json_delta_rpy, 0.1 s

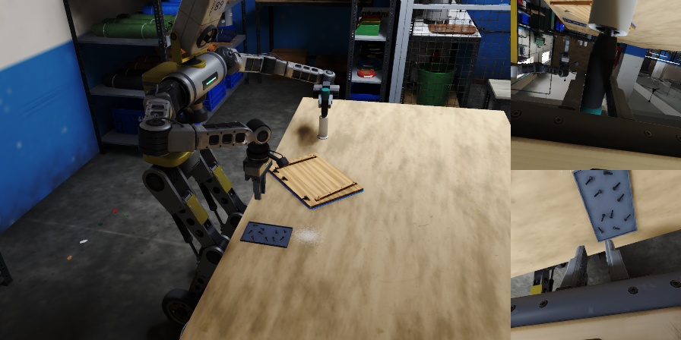R 399 -288 131, 0 0 -100, -1 -100 0, 26. L 440 384 160, 18 -96 -22, 98 18 0, 29. Base. Camera 822 -1346 888, -33 80 -51, 93 36 -4

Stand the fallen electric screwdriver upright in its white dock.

{"left": {"position": {"x": -0.3, "y": 3.4, "z": 0.2}, "rotation": {"roll": -1.3, "pitch": 0.0, "yaw": 0.4}, "grip": 0.18}}
